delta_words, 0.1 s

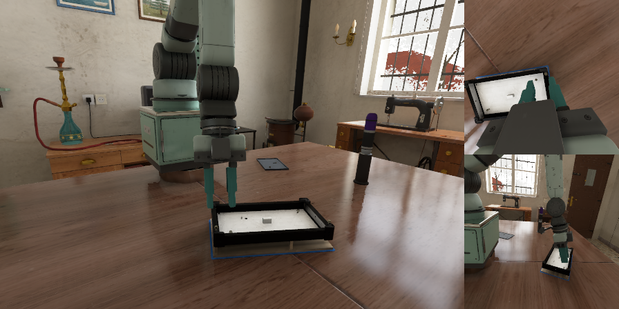R -18 206 420, 5 95 -31, -99 1 -14, 30. Camera 307, 0 27 96, 100 -2 0

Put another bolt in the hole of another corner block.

R right 27 up 5 away 24 tipaway 5 ccw 5 tipleft 1
